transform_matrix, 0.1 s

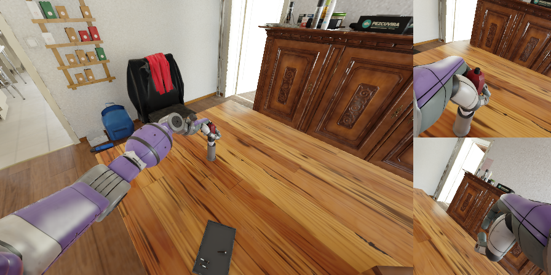R 539 -350 303, 51 12 -85, 86 0 52, 1, tips 18 35 107, 18 59 108, 6 43 74, -10 40 66. L 708 179 137, 16 -73 -67, -98 -18 -3, 0, tips 16 -41 123, 23 -49 125, 5 -43 120, -10 -44 55. Base. Head 20 38. Camera 167 30 567, 74 27 -62, 34 -94 0
right matrix: -0.061 0.856 0.514 0.539 0.993 -0.001 0.120 -0.350 0.104 0.517 -0.849 0.303; gripper: 0.001; thumb: 0.018 0.035 0.107; index: 0.018 0.059 0.108; middle: 0.006 0.043 0.074; ring: -0.010 0.040 0.066
left matrix: 0.096 -0.983 0.156 0.708 -0.662 -0.180 -0.727 0.179 0.743 -0.033 -0.668 0.137; gripper: 0.000; thumb: 0.016 -0.041 0.123; index: 0.023 -0.049 0.125; middle: 0.005 -0.043 0.120; ring: -0.010 -0.044 0.055
base: 0.000 0.000 0.000
head: 0.351 0.663

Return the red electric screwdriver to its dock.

right matrix: -0.061 0.856 0.514 0.539 0.993 -0.001 0.120 -0.350 0.104 0.518 -0.849 0.303; gripper: 0.002; thumb: 0.018 0.035 0.106; index: 0.019 0.060 0.108
left matrix: 0.097 -0.983 0.154 0.706 -0.664 -0.179 -0.726 0.176 0.741 -0.032 -0.670 0.136; thumb: 0.013 -0.067 0.111; index: 0.021 -0.039 0.121; middle: 0.004 -0.025 0.105; ring: -0.010 -0.043 0.056
